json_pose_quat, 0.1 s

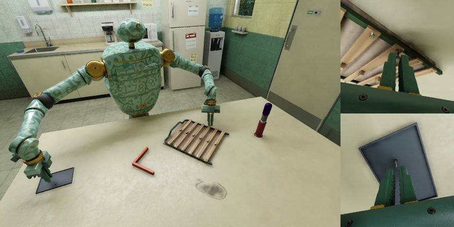R 445 -601 38, -1 0 -100, -95 32 1, 9. L 539 304 44, 42 -28 -87, 56 83 0, 6. Base. Camera 1150 -319 692, -73 40 -55, 50 87 -3
{"right": {"position": [0.445, -0.601, 0.038], "rotation": [0.002, 0.583, -0.812, -0.004], "gripper": 0.009}, "left": {"position": [0.539, 0.304, 0.044], "rotation": [0.248, 0.285, 0.923, -0.075], "gripper": 0.006}, "base": [0.000, 0.000, 0.000]}

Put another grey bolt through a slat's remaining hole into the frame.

{"left": {"position": [0.537, 0.305, 0.042], "rotation": [0.247, 0.285, 0.923, -0.075], "gripper": 0.005}}
